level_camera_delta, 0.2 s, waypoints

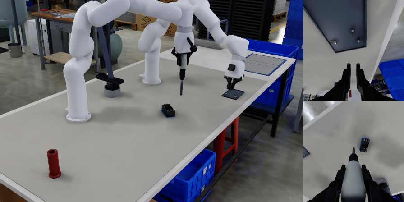R 173 498 1607, 2 100 -3, -90 0 -44, 36. L 488 706 1796, -23 90 -36, 70 -10 -70, 13. Camera 788, 1 41 91, 100 -2 0

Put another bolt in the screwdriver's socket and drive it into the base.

R500499500500500500464 L522507516509473503500
